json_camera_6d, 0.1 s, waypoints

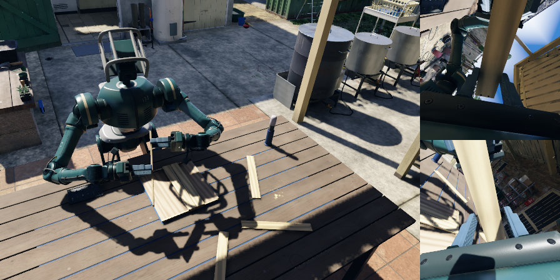R -244 120 1226, 99 -5 16, 13 -38 -91, 52. L -237 13 1273, -98 5 -17, 14 -38 -91, 39. Base. Camera 1104, 6 -79 -61
{"right": {"position": [-0.244, 0.120, 1.226], "rotation": [-0.105, -0.923, 0.371, 0.130, -0.383, -0.915], "gripper": 0.052}, "left": {"position": [-0.237, 0.013, 1.273], "rotation": [0.111, 0.922, -0.371, 0.135, -0.384, -0.914], "gripper": 0.039}, "base": [0.000, 0.000, 0.000]}

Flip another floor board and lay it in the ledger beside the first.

{"right": {"position": [-0.254, 0.120, 1.226], "rotation": [-0.099, -0.926, 0.364, 0.131, -0.375, -0.918], "gripper": 0.052}, "left": {"position": [-0.235, 0.014, 1.276], "rotation": [0.107, 0.924, -0.368, 0.127, -0.380, -0.916], "gripper": 0.030}, "base": [0.000, 0.000, 0.000]}
